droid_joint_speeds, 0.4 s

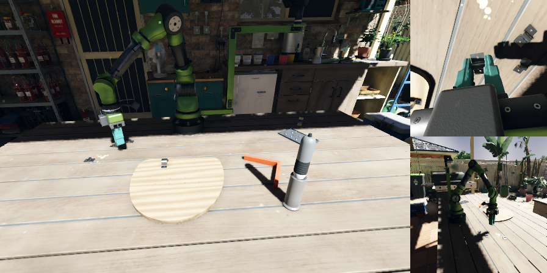R joints 4 30 -55 120 19 55 -37, 224 -273 64, 0 -1 -100, -84 -54 0, 20. Camera 906 29 422, -88 5 -47, 7 100 -2

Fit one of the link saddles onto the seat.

[-0.63, -0.16, 0.07, 0.13, -0.11, -0.13, 0.20, 0.83]
